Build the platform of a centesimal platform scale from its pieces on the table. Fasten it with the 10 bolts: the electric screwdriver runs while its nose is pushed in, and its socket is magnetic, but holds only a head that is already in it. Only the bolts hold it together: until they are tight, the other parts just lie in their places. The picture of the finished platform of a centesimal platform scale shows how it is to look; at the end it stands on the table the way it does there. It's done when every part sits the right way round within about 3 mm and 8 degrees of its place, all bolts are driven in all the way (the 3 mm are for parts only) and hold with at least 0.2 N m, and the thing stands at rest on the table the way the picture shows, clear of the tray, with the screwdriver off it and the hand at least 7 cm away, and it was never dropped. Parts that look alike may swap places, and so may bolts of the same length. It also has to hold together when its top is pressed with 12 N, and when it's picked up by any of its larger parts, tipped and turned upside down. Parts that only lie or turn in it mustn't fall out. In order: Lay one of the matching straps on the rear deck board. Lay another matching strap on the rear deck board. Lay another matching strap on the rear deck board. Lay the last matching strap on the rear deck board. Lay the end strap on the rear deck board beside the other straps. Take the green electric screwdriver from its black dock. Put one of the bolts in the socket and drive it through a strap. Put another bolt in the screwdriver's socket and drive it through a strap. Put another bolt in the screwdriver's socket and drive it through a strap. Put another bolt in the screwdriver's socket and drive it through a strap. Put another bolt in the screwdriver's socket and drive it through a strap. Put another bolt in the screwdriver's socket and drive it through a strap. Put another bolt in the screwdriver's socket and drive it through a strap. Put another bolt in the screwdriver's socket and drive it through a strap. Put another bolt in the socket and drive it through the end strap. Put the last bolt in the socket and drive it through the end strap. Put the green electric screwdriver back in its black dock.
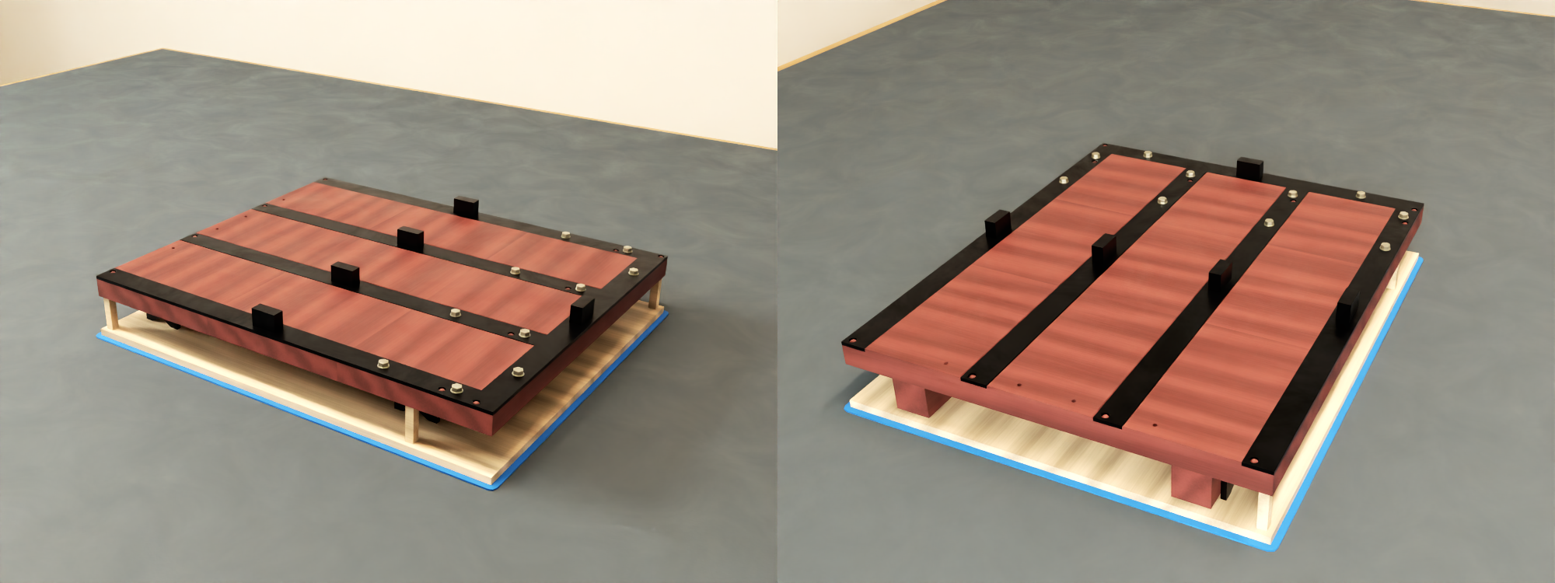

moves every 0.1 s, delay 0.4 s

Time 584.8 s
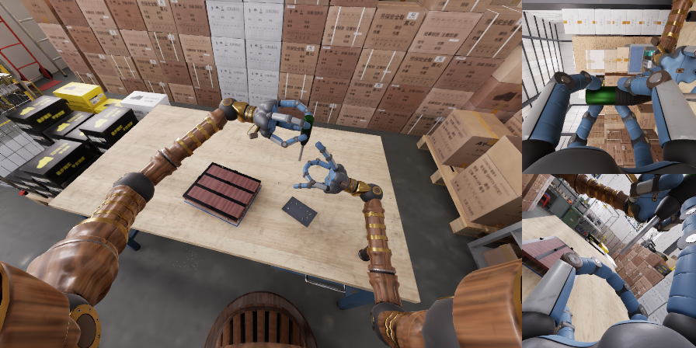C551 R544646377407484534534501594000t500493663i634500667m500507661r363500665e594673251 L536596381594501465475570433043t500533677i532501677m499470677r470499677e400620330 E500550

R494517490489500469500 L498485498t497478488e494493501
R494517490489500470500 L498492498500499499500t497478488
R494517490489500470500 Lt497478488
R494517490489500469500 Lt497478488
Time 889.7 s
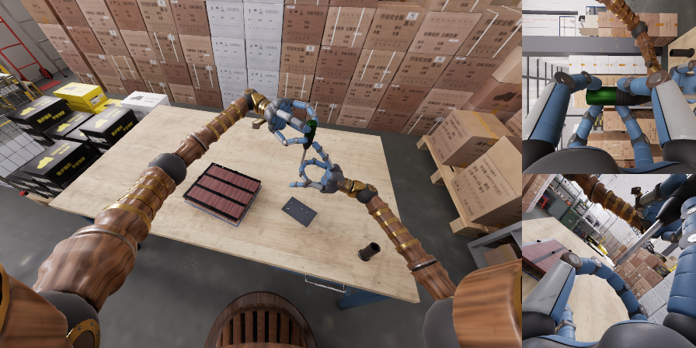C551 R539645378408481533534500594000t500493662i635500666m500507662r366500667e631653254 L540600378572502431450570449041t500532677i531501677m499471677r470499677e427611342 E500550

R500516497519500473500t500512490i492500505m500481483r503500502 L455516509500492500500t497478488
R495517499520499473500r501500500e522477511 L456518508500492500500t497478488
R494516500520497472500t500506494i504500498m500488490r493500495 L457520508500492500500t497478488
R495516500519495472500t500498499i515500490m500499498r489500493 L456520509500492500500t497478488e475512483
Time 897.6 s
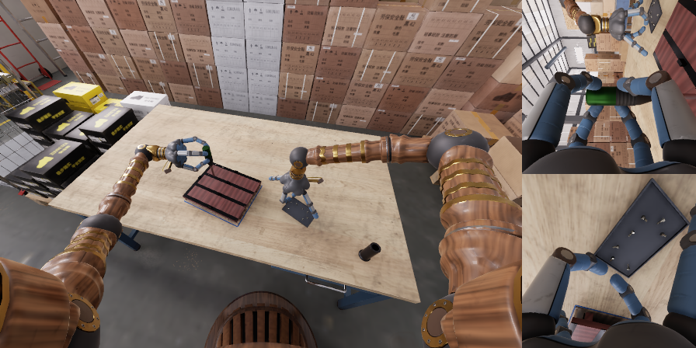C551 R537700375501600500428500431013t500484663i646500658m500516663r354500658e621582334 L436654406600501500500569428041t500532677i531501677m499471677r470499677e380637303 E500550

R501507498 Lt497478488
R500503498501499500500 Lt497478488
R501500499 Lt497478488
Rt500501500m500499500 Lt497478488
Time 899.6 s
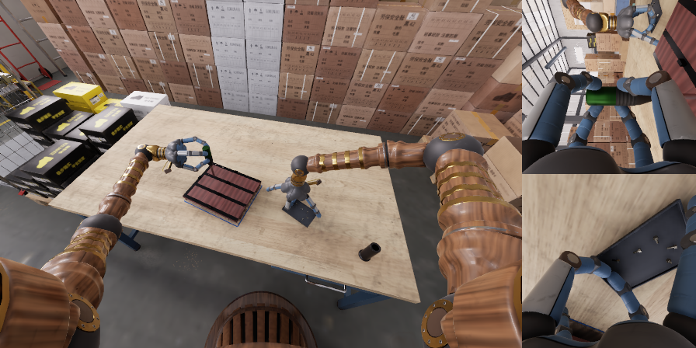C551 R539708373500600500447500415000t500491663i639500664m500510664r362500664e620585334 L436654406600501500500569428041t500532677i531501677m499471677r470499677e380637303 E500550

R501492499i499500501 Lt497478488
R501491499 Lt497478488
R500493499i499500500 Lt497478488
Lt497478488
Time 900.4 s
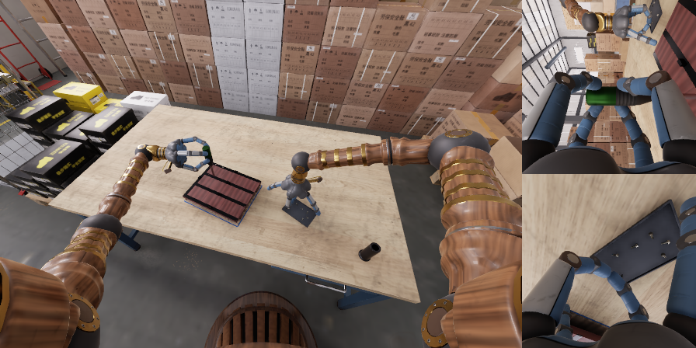C551 R539703373500600500447500415000t500491663i634500667m500510664r366500667e621582334 L436654406600501500500569428041t500532677i531501677m499471677r470499677e380637303 E500550

Lt497478488
Lt497478488
Lt497478488
Lt497478488
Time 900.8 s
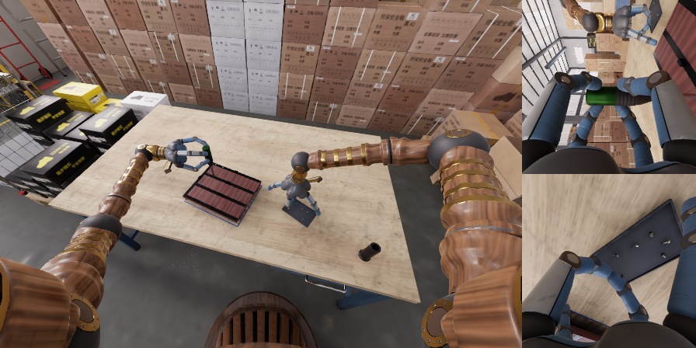C551 R539703373500600500447500415000t500491663i634500666m500510664r366500667e621582334 L436654406600501500500569428041t500532677i531501677m499471677r470499677e380637303 E500550

Lt497478488
Lt497478488
Lt497478488
Lt497478488
Lt497478488
Lt497478488
Lt497478488
Lt497478488
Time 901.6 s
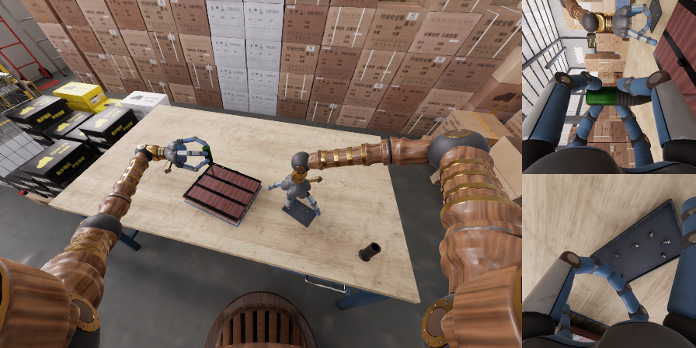C551 R539703373500600500447500415000t500491664i634500666m500510664r366500667e621582334 L436654406600501500500569428041t500532677i531501677m499471677r470499677e380637303 E500550

Lt497478488
Lt497478488
Lt497478488
Lt497478488
Lt497478488
Lt497478488
Lt497478488
Lt497478488
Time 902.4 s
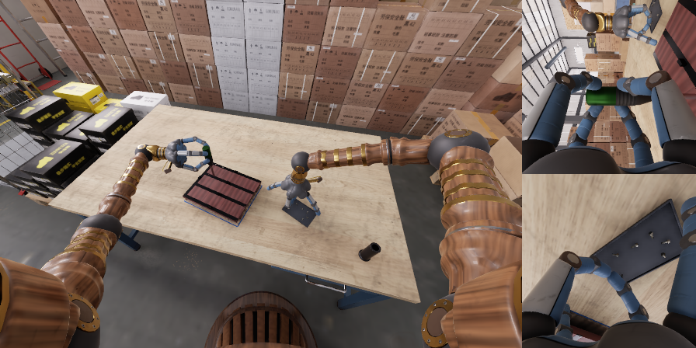C551 R539703373500600500447500415000t500491664i634500666m500510664r366500667e621582334 L436654406600501500500569428041t500532677i531501677m499471677r470499677e380637303 E500550

Lt497478488
Lt497478488
Lt497478488
R501500498500499500500 Lt497478488
R502502496500492500500 Lt497478488
R503504493500486500500 Lt497478488
R503506492500484500500 Lt497478488
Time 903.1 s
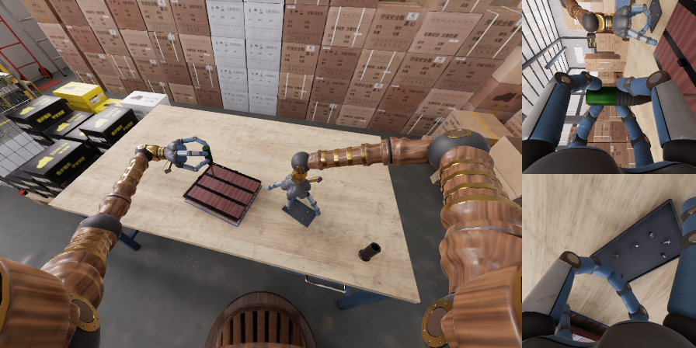C551 R539703373500600500447500415000t500491664i634500666m500510664r366500667e621582334 L436654406600501500500569428041t500532677i531501677m499471677r470499677e380637303 E500550

R503508492500486500500e497500502 Lt497478488
R502508494500491500500 Lt497478488
R501506497 Lt497478488
R501503499 Lt497478488
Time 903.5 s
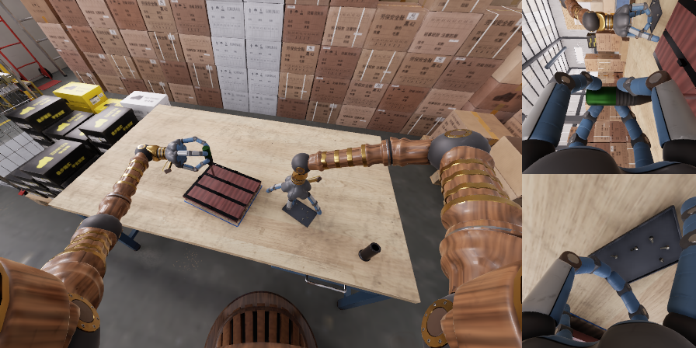C551 R539705372500600500457500410000t500491664i634500666m500510664r366500667e622582334 L436654406600501500500569428041t500532677i531501677m499471677r470499677e380637303 E500550

Rm500497498 Lt497478488
Rt500501500m500499500 Lt497478488
Rt500499500m500501500 Lt497478488
Rt500498500m500502500 Lt497478488
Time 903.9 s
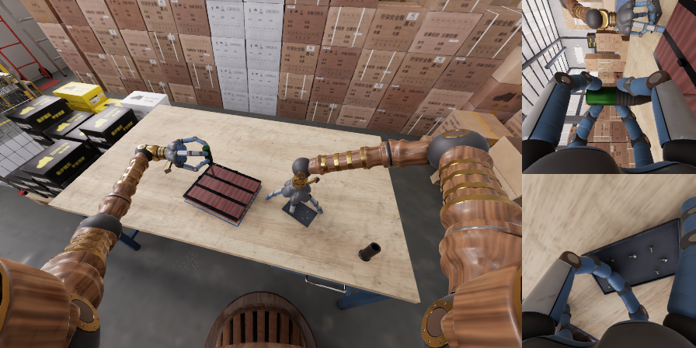C551 R540708370500600500471500404000t500491664i634500666m500510664r366500667e621582334 L436654406600501500500569428041t500532677i531501677m499471677r470499677e380637303 E500550

Rt500497500m500503500 Lt497478488
Rt500497500m500503500 Lt497478488
Rt500496500i503500498m500504500r497500498 Lt497478488
Ri507500495m500502500r493500495 Lt497478488
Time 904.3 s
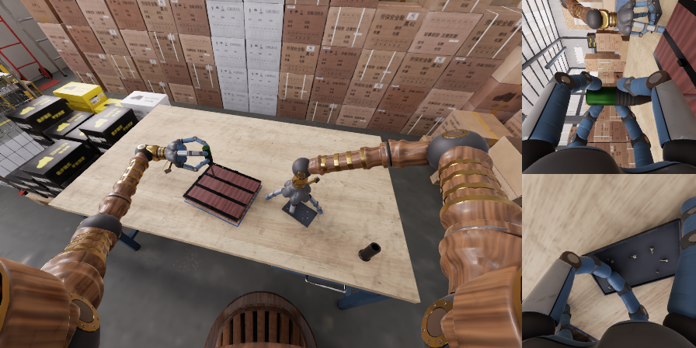C551 R540708370500600500471500404000t500491663i634500666m500511664r366500667e621582334 L436654406600501500500569428041t500532677i531501677m499471677r470499677e380637303 E500550

Ri509500493r491500493 Lt497478488
Ri508500494r492500494 Lt497478488
Rt500500499i505500496m500500499 Lt497478488
Rr497500498 Lt497478488
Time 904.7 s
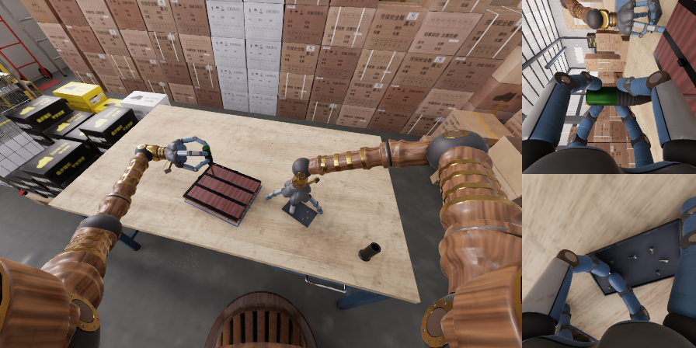C551 R540708370500600500470500404007t500487663i635500666m500514663r365500666e621582334 L436654406600501500500569428041t500532677i531501677m499471677r470499677e380637303 E500550

R500498499i500500499 Lt497478488
R500493499i503500497 Lt497478488
R499488500 Lt497478488
R495484501i503500497r499500499 Lt497478488
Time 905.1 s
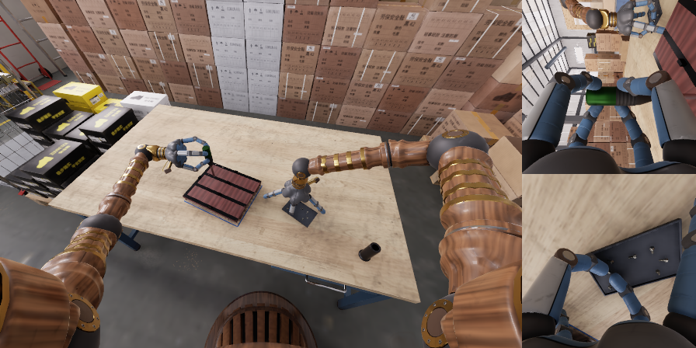C551 R540708370500600500470500404010t500485663i645500658m500515663r355500659e621582334 L436654406600501500500569428041t500532677i531501677m499471677r470499677e380637303 E500550

R492482502i505500496 Lt497478488
R491484502 Lt497478488
R492489501 Lt497478488
R496494500i503500497 Lt497478488
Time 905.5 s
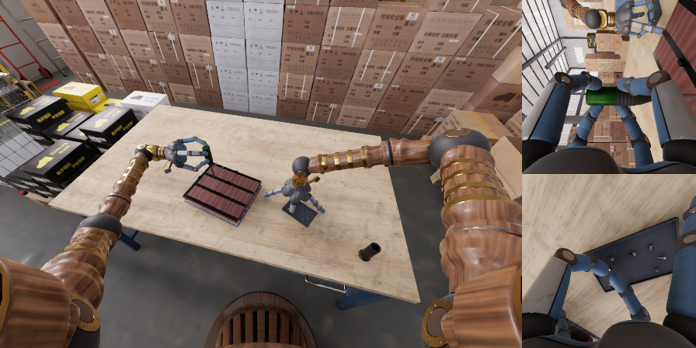C551 R540706370500600500471500404010t500486663i643500661m500515662r355500658e621581334 L436654406600501500500569428041t500532677i531501677m499471677r470499677e380637303 E500550

Lt497478488
Lt497478488
Lt497478488
Lt497478488
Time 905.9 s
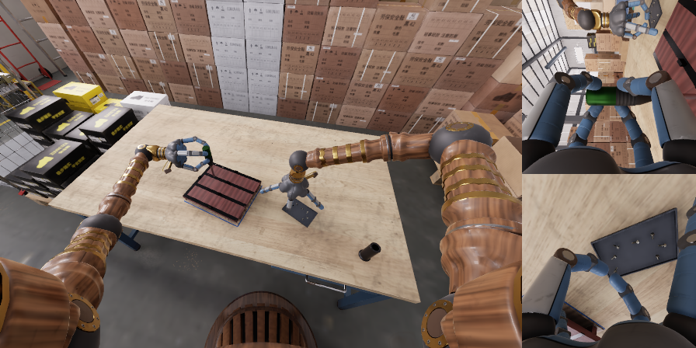C551 R536699371500600500470500404010t500486663i645500659m500515662r354500657e620578336 L436654406600501500500569428041t500532677i531501677m499471677r470499677e380637303 E500550

Lt497478488
Lt497478488
Lt497478488
Lt497478488
Lt497478488
Lt497478488
Lt497478488
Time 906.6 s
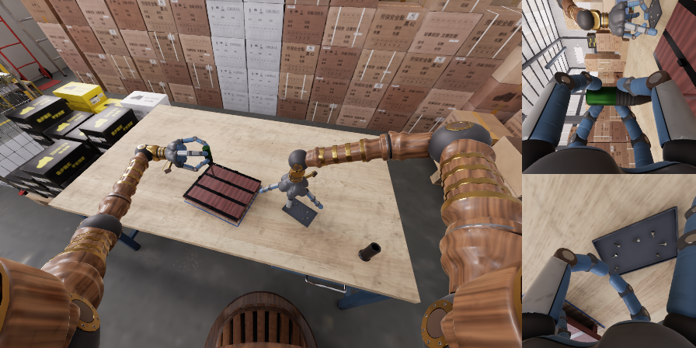C551 R536699371500600500470500404010t500486663i644500660m500515662r354500657e620578336 L436654406600501500500569428041t500532677i531501677m499471677r470499677e380637303 E500550

Lt497478488
Lt497478488
Lt497478488
Lt497478488
Lt497478488
Lt497478488
Lt497478488
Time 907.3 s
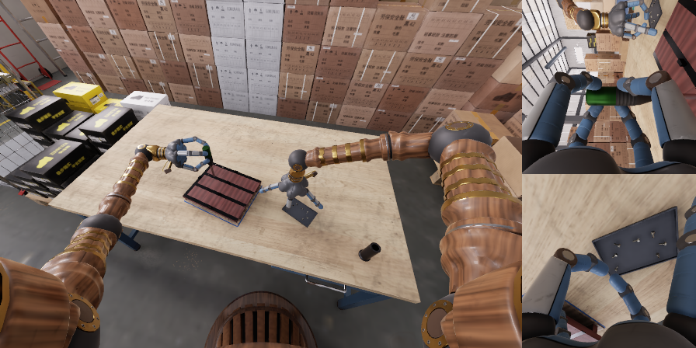C551 R536699371500600500470500404010t500486663i644500660m500515662r354500657e620578336 L436654406600501500500569428041t500532677i531501677m499471677r470499677e380637303 E500550

Lt497478488
Lt497478488
Lt497478488
Lt497478488
Lt497478488
Lt497478488
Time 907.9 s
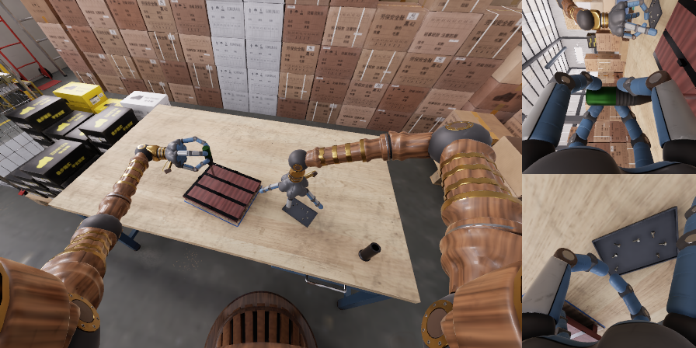C551 R536699371500600500470500404010t500486663i644500660m500515662r354500657e620578336 L436654406600501500500569428041t500532677i531501677m499471677r470499677e380637303 E500550

Lt497478488
Lt497478488
Lt497478488
Lt497478488
Lt497478488
Lt497478488
Lt497478488
Lt497478488
Lt497478488
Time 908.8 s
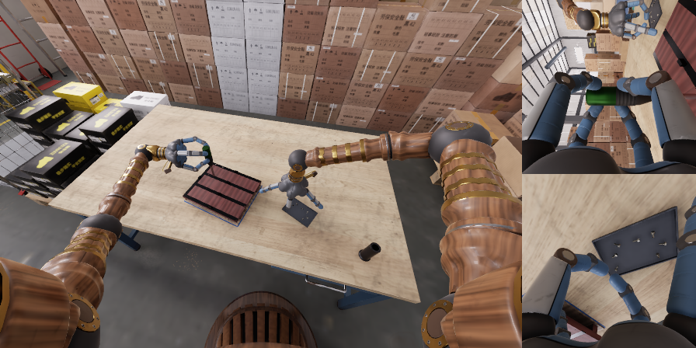C551 R536699371500600500470500404010t500486663i644500660m500515662r354500657e620578336 L436654406600501500500569428041t500532677i531501677m499471677r470499677e380637303 E500550

Lt497478488
Lt497478488
Lt497478488
Lt497478488
Lt497478488
Lt497478488
Lt497478488
Lt497478488
Lt497478488
Lt497478488
Lt497478488
Lt497478488
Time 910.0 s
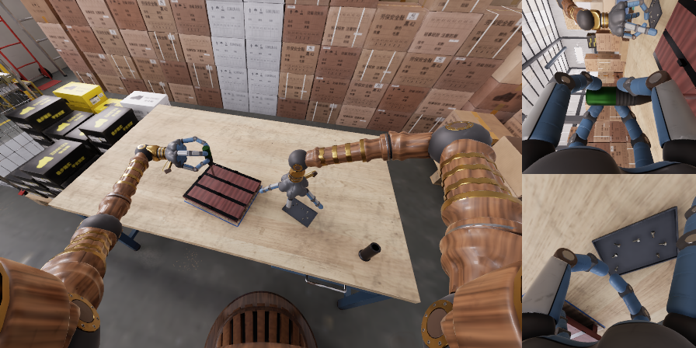C551 R536699371500600500470500404010t500486663i644500660m500515662r354500657e620578336 L436654406600501500500569428041t500532677i531501677m499471677r470499677e380637303 E500550

Lt497478488
Lt497478488
R503505499 Lt497478488
R506512497e499507500 Lt497478488
R508516497 Lt497478488
R507517498 Lt497478488
R505514498 Lt497478488
R503510498 Lt497478488
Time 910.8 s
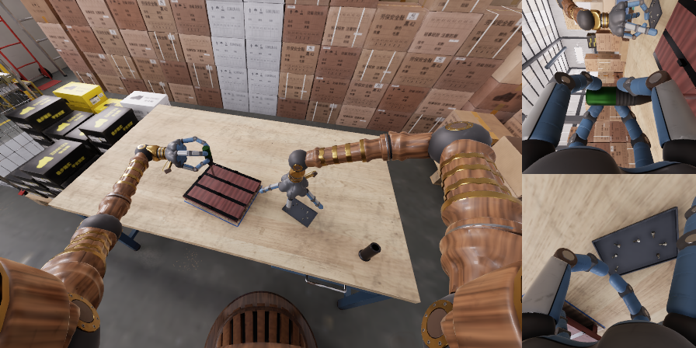C551 R536700371500600500471500404010t500486663i644500660m500515662r354500657e620578335 L436654406600501500500569428041t500532677i531501677m499471677r470499677e380637303 E500550

R501506499 Lt497478488
R500505499 Lt497478488
R500503499 Lt497478488
Lt497478488
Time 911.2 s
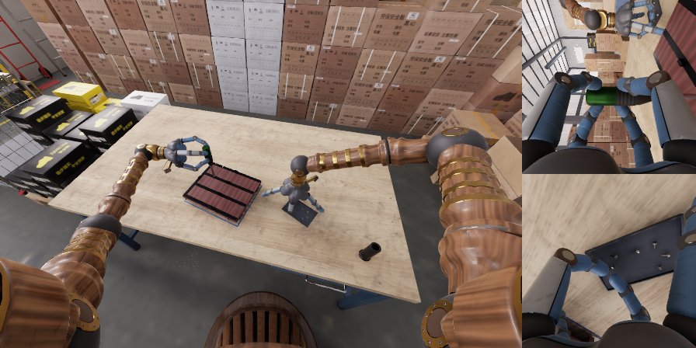C551 R538706371500600500470500404010t500486663i644500660m500515662r354500657e620582335 L436654406600501500500569428041t500532677i531501677m499471677r470499677e380637303 E500550

Rt500503501i502500498m500497501 Lt497478488
Rt500504501m500496501 Lt497478488
Rt500504501 Lt497478488
Rt500504501m500496501 Lt497478488
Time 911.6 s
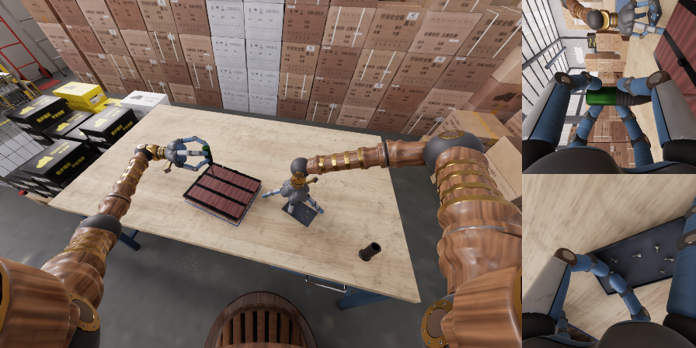C551 R539709371500600500470500404009t500486662i644500660m500514662r354500657e620583335 L436654406600501500500569428041t500532677i531501677m499471677r470499677e380637303 E500550

Rt500504501m500496501 Lt497478488
Rt500499500m500500501 Lt497478488
Rt500500499i502500498m500498499r503500503 Lt497478488
R501502499i499500500r507500506 Lt497478488
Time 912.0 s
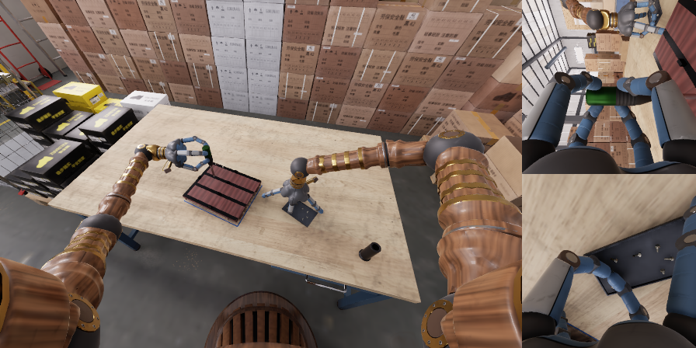C551 R538709371500600500470500404000t500491662i642500661m500510662r354500657e620583335 L436654407600501500500569428041t500532677i531501677m499471677r470499677e380637303 E500550

R501501499t500502500i499500501r508500506 Lt497478488
R501498499 Lt497478488
R501496498i501500499r505500504 Lt497478488
R501493498 Lt497478488
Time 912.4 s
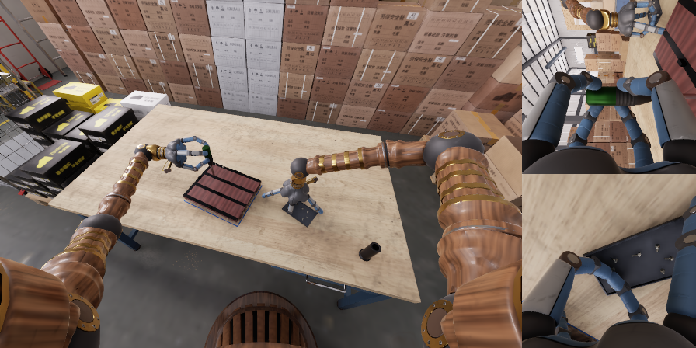C551 R538709371500600500470500404000t500492662i642500662m500507662r355500659e620583335 L436654407600501500500569428041t500532677i531501677m499471677r470499677e380637303 E500550

R501491498 Lt497478488
R500490499i498500501r502500501 Lt497478488
R500491499i497500502e498494502 Lt497478488
Ri496500503 Lt497478488
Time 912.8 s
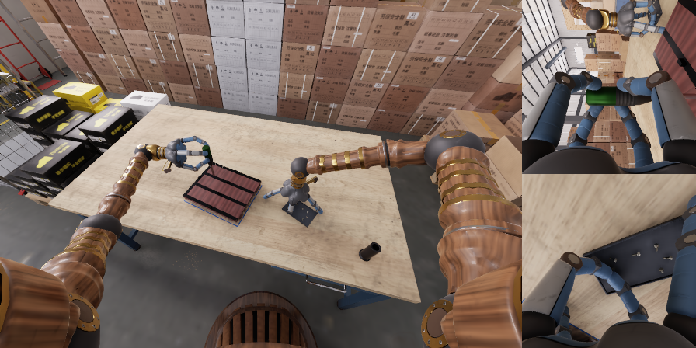C551 R539708370500600500470500404000t500493662i639500663m500508662r363500665e620583334 L436654406600501500500569428041t500532677i531501677m499471677r470499677e380637303 E500550

Ri497500502 Lt497478488
Lt497478488
Lt497478488
Lt497478488
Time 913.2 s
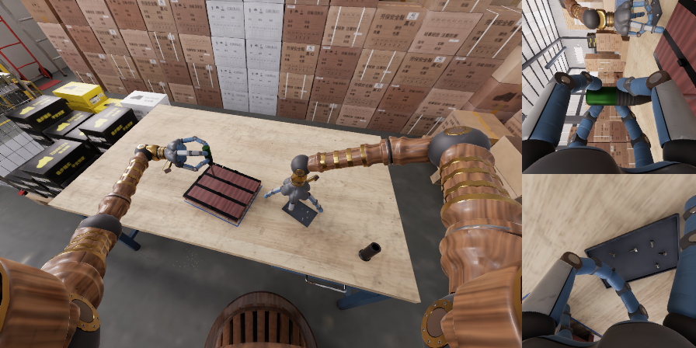C551 R538704370500600500471500404000t500493662i637500665m500508662r366500667e621581334 L436654406600501500500569428041t500532677i531501677m499471677r470499677e380637303 E500550

Lt497478488
Lt497478488
Lt497478488
R501501499 Lt497478488
R501506499 Lt497478488
R501509499 Lt497478488
R501508499 Lt497478488
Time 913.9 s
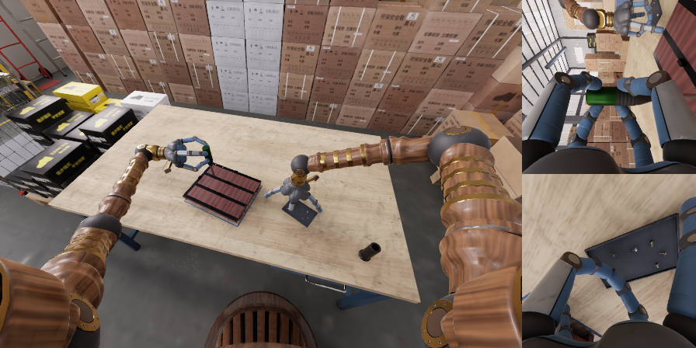C551 R538705370500600500470500404000t500493662i634500667m500508662r366500666e621580335 L436654406600501500500569428041t500532677i531501677m499471677r470499677e380637303 E500550

R501505499m500499499 Lt497478488
Rt500500499m500499500 Lt497478488
Rt500499500m500501500 Lt497478488
R500499499t500498500m500502500 Lt497478488
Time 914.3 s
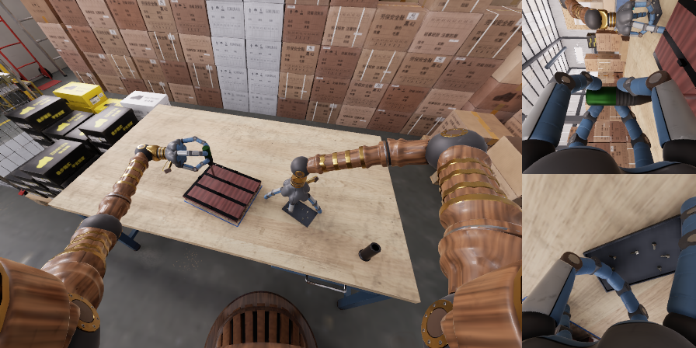C551 R539708370500600500470500404000t500493662i634500667m500508662r366500666e620583334 L436654406600501500500569428041t500532677i531501677m499471677r470499677e380637303 E500550

Rt500497500m500503500 Lt497478488
Rt500497500m500504500 Lt497478488
Rt500495500i504500497m500505500r496500497 Lt497478488
Ri508500494r492500494 Lt497478488
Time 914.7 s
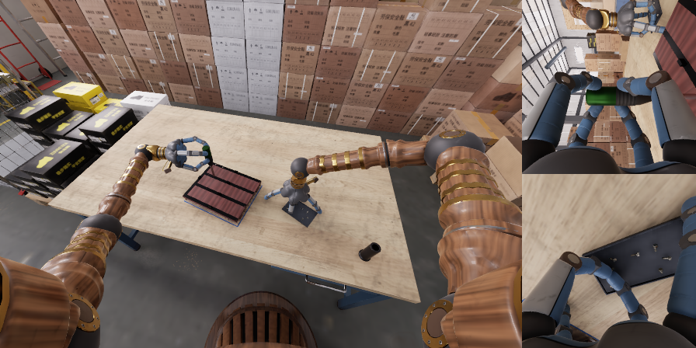C551 R539708370501600500471500404000t500492662i635500666m500508662r366500666e620583335 L436654406600501500500569428041t500532677i531501677m499471677r470499677e380637303 E500550

Ri510500492r491500493 Lt497478488
Rr493500494 Lt497478488
Rt500499500r495500496 Lt497478488
R502500498 Lt497478488
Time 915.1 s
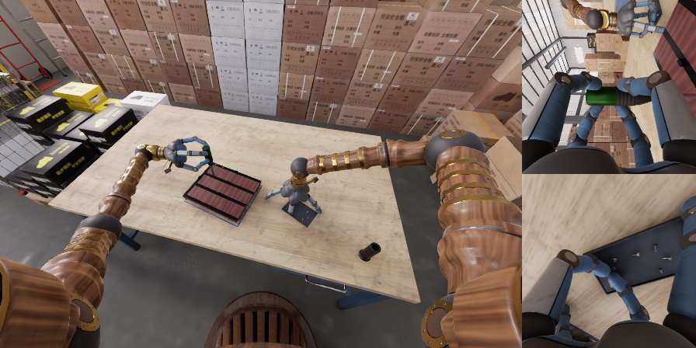C551 R539708370500600500471500404006t500488662i637500665m500513662r364500665e620583335 L436654406600501500500569428041t500532677i531501677m499471677r470499677e380637303 E500550

R503501498 Lt497478488
R502503498 Lt497478488
R501503499 Lt497478488
Rt500500501m500501501 Lt497478488
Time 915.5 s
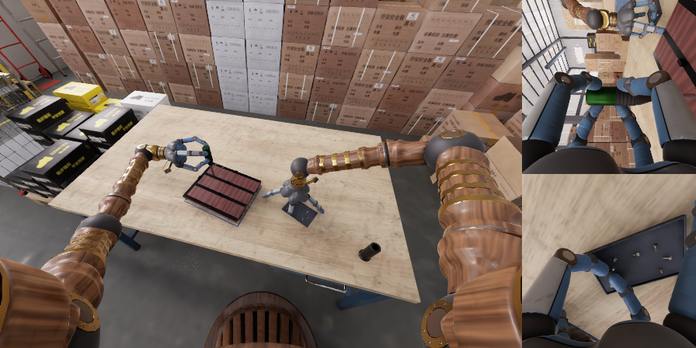C551 R539708370500600500471500404010t500485662i645500658m500514662r354500658e620583334 L436654406600501500500569428041t500532677i531501677m499471677r470499677e380637303 E500550

Rt500504501m500497501 Lt497478488
Lt497478488
Rt500504501m500496501 Lt497478488
Rt500504501m500496501 Lt497478488
Lt497478488
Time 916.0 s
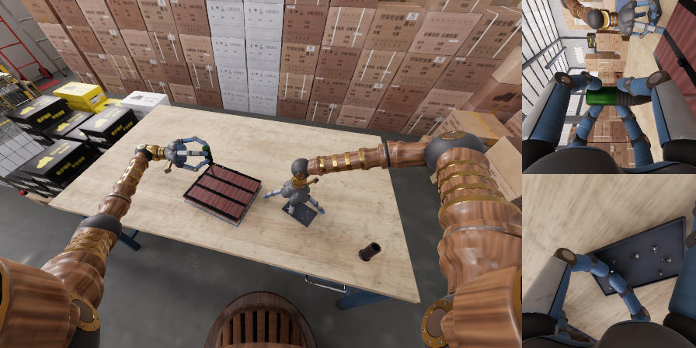C551 R539709370500600500470500404009t500486662i645500658m500514662r354500657e621584334 L436654407600501500500569428041t500532677i531501677m499471677r470499677e380637303 E500550

Rt500499501m500501501 Lt497478488
Rt500500499i497500502m500499499r503500503 Lt497478488
Ri494500505r507500506 Lt497478488
R501501499t500501500 Lt497478488
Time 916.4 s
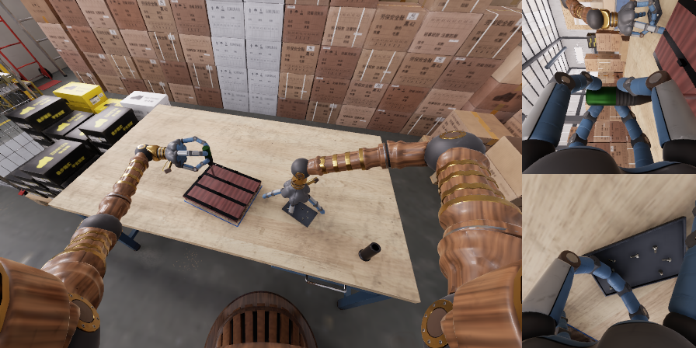C551 R539709370500600500470500404000t500492662i645500658m500509662r354500657e621583334 L436654407600501500500569428041t500532677i531501677m499471677r470499677e380637303 E500550

R501498499i496500504r504500503 Lt497478488
R501495499i495500504r504500503 Lt497478488
R500492499i495500504r504500503 Lt497478488
R500491499m500498499r504500503 Lt497478488
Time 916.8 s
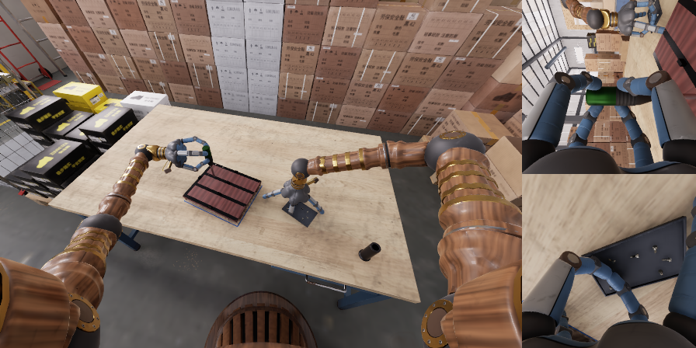C551 R539709370500600500470500404000t500492661i642500660m500508661r356500660e621584334 L436654407600501500500569428041t500532677i531501677m499471677r470499677e380637303 E500550

R501491499r503500502 Lt497478488
R501492499i499500501 Lt497478488
Lt497478488
Lt497478488
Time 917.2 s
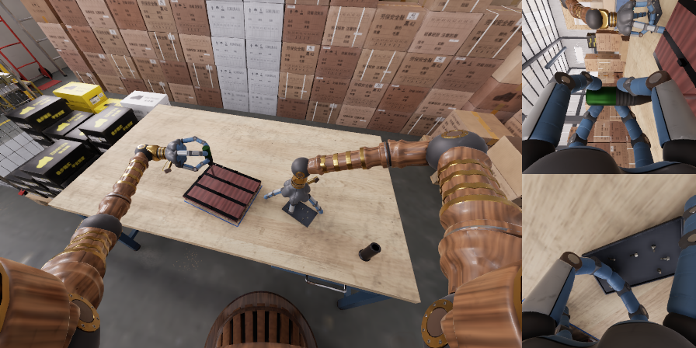C551 R539707370500600500470500404000t500493662i637500665m500508662r363500665e621582334 L436654406600501500500569428041t500532677i531501677m499471677r470499677e380637303 E500550

Lt497478488
Ri501500499 Lt497478488
Lt497478488
Lt497478488
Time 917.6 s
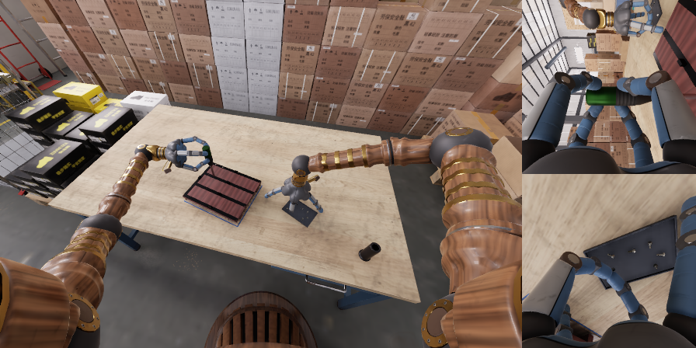C551 R539705370500600500470500404000t500493662i635500667m500508662r366500667e622581334 L436654406600501500500569428041t500532677i531501677m499471677r470499677e380637303 E500550

Ri499500501 Lt497478488
Lt497478488
Lt497478488
Ri501500499 Lt497478488
Lt497478488
Lt497478488
Ri499500500 Lt497478488
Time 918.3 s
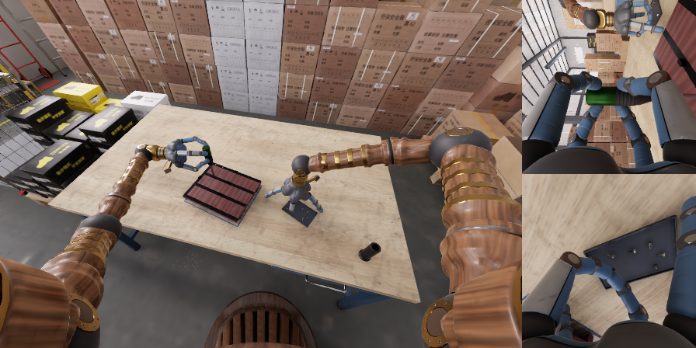C551 R539705370500600500470500404000t500493662i635500667m500508662r366500667e622581334 L436654406600501500500569428041t500532677i531501677m499471677r470499677e380637303 E500550

Lt497478488
Lt497478488
Lt497478488
Lt497478488
Lt497478488
Lt497478488
Lt497478488
Lt497478488
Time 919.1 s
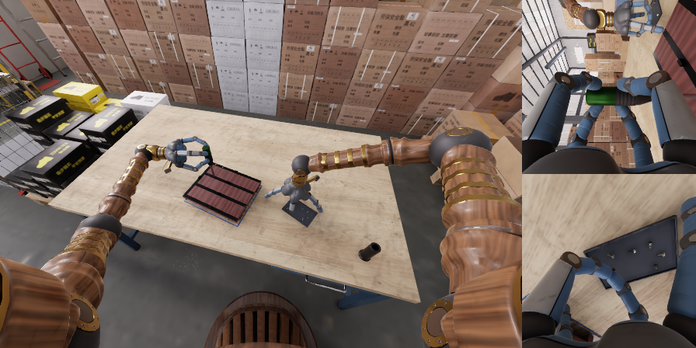C551 R539705370500600500470500404000t500493662i634500667m500508662r366500667e622581334 L436654406600501500500569428041t500532677i531501677m499471677r470499677e380637303 E500550

Lt497478488
Lt497478488
Lt497478488
Lt497478488
Lt497478488
Lt497478488
Lt497478488
Lt497478488
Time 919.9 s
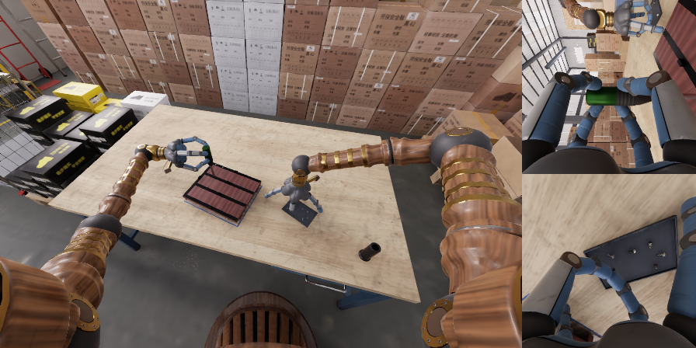C551 R539705370500600500470500404000t500493662i634500667m500508662r366500667e622581334 L436654406600501500500569428041t500532677i531501677m499471677r470499677e380637303 E500550

Lt497478488
Lt497478488
Lt497478488
Lt497478488
Lt497478488
Lt497478488
Lt497478488
Lt497478488
Lt497478488
Lt497478488
Lt497478488
